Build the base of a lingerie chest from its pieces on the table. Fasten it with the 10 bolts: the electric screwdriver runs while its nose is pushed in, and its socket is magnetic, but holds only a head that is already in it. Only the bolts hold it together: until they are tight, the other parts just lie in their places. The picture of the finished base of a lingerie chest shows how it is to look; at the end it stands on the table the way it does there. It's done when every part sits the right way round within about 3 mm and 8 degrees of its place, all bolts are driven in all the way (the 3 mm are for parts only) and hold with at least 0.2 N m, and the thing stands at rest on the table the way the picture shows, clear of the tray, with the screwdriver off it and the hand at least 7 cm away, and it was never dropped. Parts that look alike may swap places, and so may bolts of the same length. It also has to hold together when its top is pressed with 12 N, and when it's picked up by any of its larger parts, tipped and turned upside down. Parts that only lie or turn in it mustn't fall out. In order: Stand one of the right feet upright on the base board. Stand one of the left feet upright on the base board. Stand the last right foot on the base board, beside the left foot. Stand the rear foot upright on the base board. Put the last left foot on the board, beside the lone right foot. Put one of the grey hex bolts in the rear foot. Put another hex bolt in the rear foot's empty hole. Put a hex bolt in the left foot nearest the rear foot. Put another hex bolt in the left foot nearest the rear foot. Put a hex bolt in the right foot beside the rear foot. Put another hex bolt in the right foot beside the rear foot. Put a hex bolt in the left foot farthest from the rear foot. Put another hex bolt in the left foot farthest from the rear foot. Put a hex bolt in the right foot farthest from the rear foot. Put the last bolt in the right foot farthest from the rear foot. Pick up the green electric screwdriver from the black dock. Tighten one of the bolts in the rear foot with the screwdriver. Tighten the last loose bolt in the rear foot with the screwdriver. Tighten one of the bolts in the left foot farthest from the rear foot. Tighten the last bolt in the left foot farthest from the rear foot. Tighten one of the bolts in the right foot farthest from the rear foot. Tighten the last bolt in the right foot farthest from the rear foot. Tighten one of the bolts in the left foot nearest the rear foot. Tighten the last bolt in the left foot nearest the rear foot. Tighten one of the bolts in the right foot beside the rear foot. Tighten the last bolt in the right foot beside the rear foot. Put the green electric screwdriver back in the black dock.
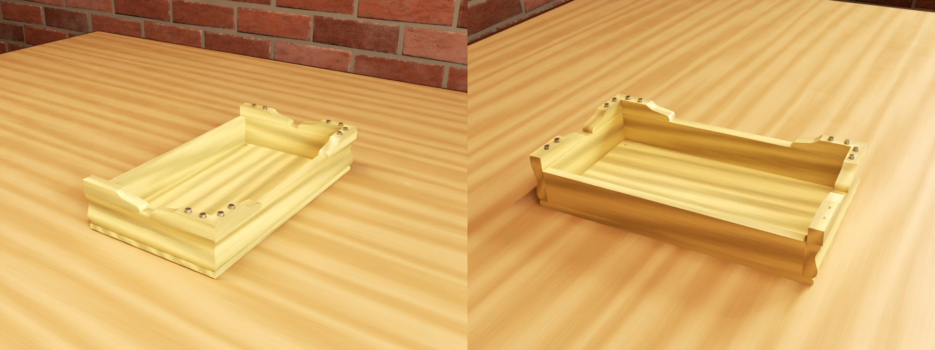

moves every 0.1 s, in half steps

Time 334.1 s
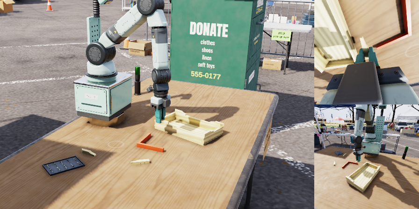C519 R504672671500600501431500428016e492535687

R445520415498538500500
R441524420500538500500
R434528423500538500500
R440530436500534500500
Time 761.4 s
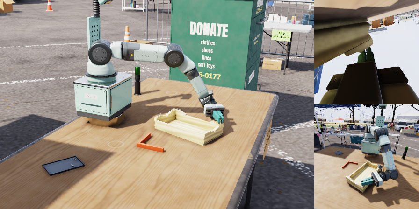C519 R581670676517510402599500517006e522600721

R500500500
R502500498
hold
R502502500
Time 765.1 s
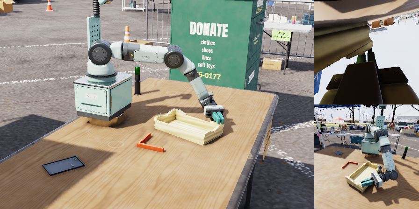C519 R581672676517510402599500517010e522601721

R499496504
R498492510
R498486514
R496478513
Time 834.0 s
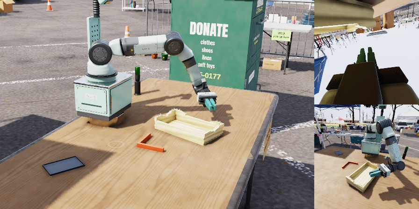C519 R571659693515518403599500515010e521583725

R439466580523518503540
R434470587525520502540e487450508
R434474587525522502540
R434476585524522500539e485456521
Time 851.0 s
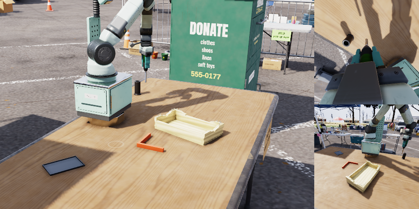C519 R486639812500600500543500410033e482528750

R541498409498518500500
R538500407498516500500
R535502410500516500500
R536502405500518500500
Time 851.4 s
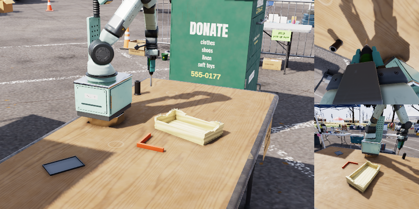C519 R495640792500600500531500405033e481522737

R534500404500518500500e493482440
R530500404500516500500
R528502405498516500500
R526502405498516500500
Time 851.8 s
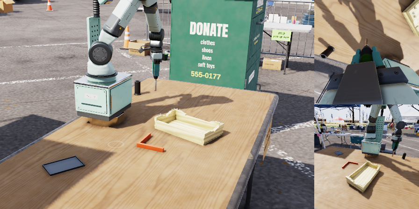C519 R501640771500600500519500402033e478518725

R523502401500518500500
R523504401500518498500
R520504404498518500500
R515504401498518500500
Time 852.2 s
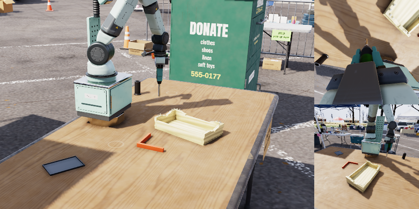C519 R506641750500600500505500400033e475516715

R509504400500518500500
R507506398500518500500
R505506400500518500500e487498451
R505506400498520500500
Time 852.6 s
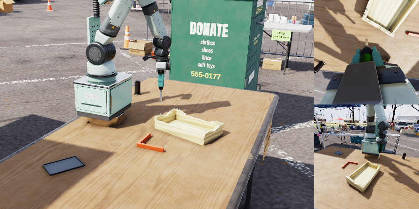C519 R507643727499600501491501400033e471515704

R503506400498520500500
R501508403500518500500
R499512417500516500500
R499514439498512500500
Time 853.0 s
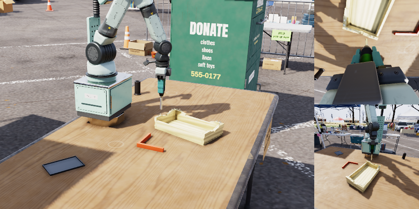C519 R507645707499600501478501403033e469516695

R499510466498508498500
R500502490
R500498500500500500500
hold
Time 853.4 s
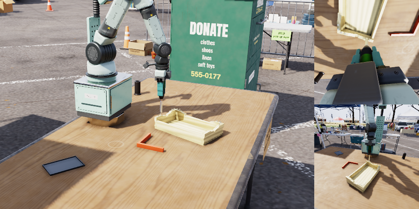C519 R507647703500600500475500403033e469516694

hold
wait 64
R500500500
R498504502
R496506503
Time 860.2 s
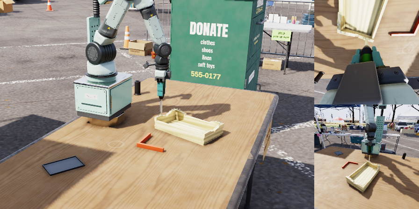C519 R507647703500600500475500403033e470516694

R496506503
R498504502
R498504500
R500504500
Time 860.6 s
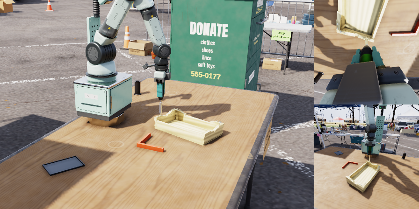C519 R506649703500600500475500403033e471517694

hold
hold
R500500500
R500502500
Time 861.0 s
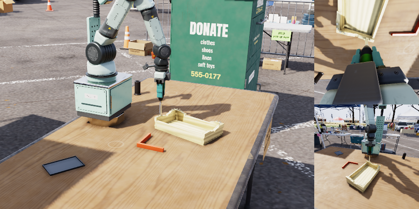C519 R507649703500600500475500403033e471517694

hold
R500498500
hold
hold
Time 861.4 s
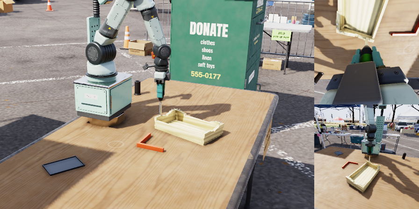C519 R507649703500600500475500403033e471517694

hold
hold
hold
hold
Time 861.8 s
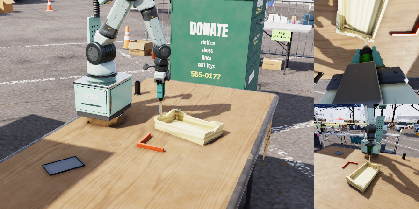C519 R507649703500600500475500403033e471517694

hold
hold
hold
hold
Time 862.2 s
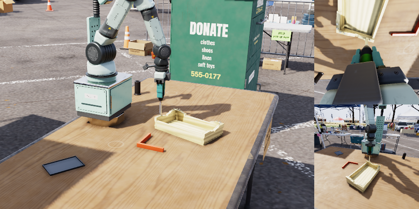C519 R507649703500600500475500403033e471517694

hold
hold
hold
hold
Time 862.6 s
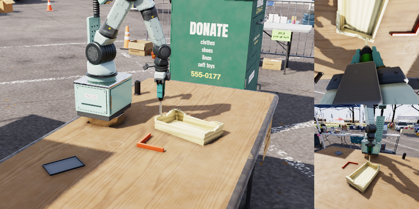C519 R507649703500600500475500403033e471517694

hold
hold
hold
hold
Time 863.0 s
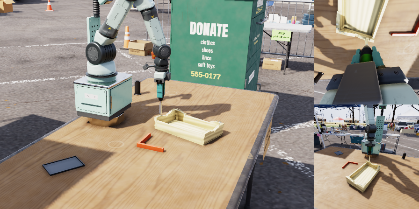C519 R507649703500600500475500403033e471517694

R500502500
R498506500
R498506500
R498508500
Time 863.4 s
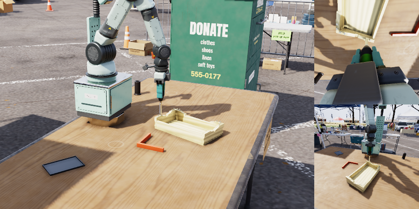C519 R506650703500600500475500403033e472517694

R500508500
R498508500
R498508500
hold
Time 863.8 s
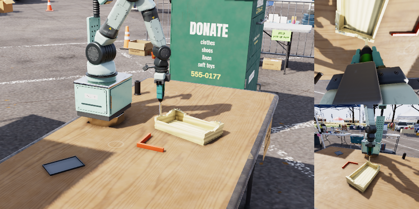C519 R506650703500600500475500403033e473518694

R500506500
hold
hold
hold
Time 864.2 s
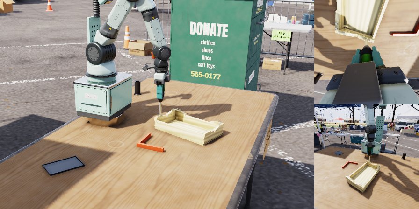C519 R506651703500600500475500403033e473518694

hold
R502506500
hold
hold
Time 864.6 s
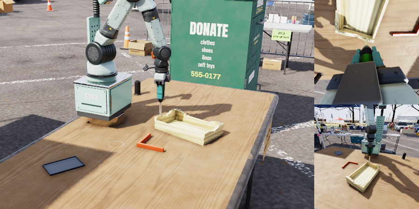C519 R506651703499600500475500403033e473518694

R500506500
hold
hold
hold
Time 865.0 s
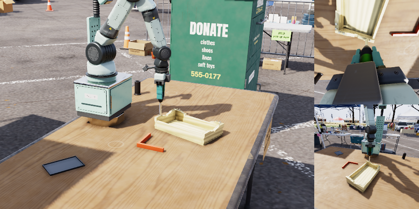C519 R506651703499600500475500403033e473518694

R502506500
hold
hold
hold
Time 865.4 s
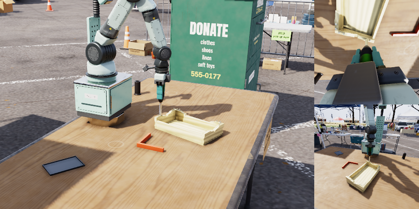C519 R506651703499600500475500403033e474518694

R500506500
hold
hold
hold
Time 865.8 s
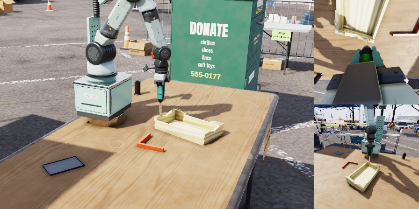C519 R506651703499600500475500403033e474518694

hold
hold
hold
hold
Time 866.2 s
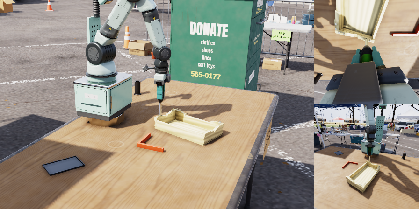C519 R506651703499600500475500403033e474519694

R500506502
hold
hold
R500506500
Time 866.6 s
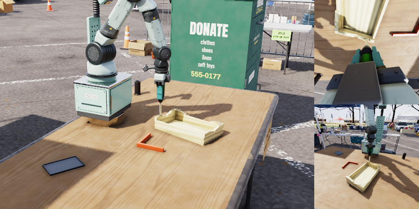C519 R506651703499600499475499403033e474518695

hold
R500508498
hold
R500508500
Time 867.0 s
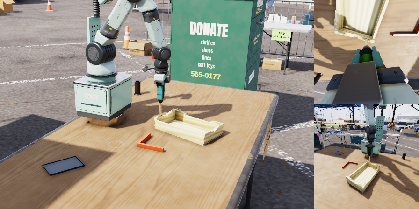C519 R506652703499600500475500403033e474519694

hold
R500510500
hold
R500510500
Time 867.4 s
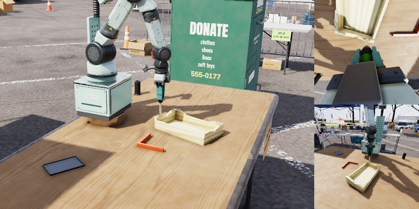C519 R506652703499600500475500403033e474519694

R500512500
hold
R500512500
hold
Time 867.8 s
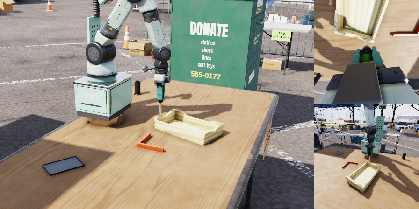C519 R506652703499600500475500403033e475519694

R500512500
hold
hold
R500512500
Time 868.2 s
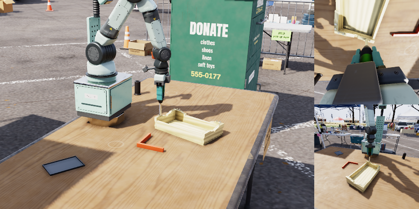C519 R506652703499600500475500403033e475519694

hold
R500512500
hold
hold
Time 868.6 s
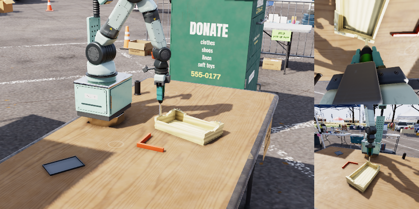C519 R506652703500600500476500403033e475519694

hold
hold
hold
hold
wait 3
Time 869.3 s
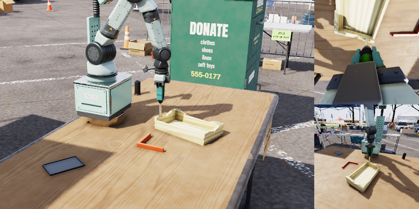C519 R506652703499600500475500403033e475519694

hold
hold
hold
hold
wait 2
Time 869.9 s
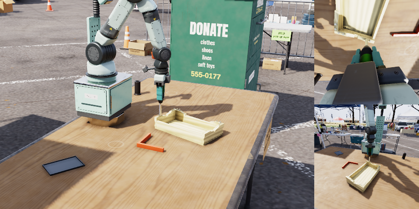C519 R506652703499600500475500403033e475519694

hold
hold
hold
hold
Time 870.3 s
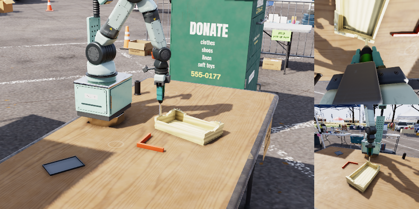C519 R506652703499600500475500403033e475519694

hold
hold
hold
hold
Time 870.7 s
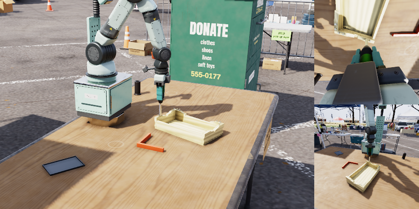C519 R506652703499600500475500403033e475519694

hold
hold
hold
hold
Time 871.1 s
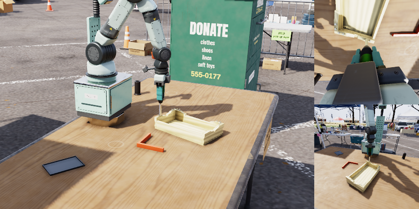C519 R506652703499600500475500403033e475519694

hold
hold
hold
hold
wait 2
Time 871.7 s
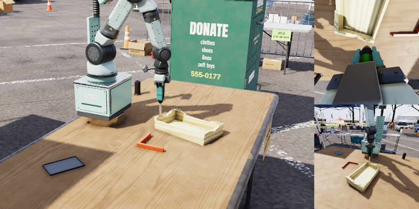C519 R506652703499600500475500403033e475519694

hold
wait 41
R500508500
R500504498504500497500
R497500492510500497500
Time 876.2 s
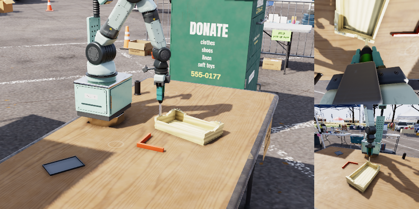C519 R506652703500600502475502403033e474519694

R496498486517500495500
R495502483521500495500
R495506479525500494500
R492508477527500494500
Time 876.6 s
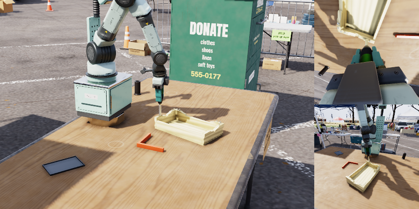C519 R505652699504598519475520405033e467522677

R493508479527500494500
R493510481525500494500
R493510483521500495500
R496506488516500496500
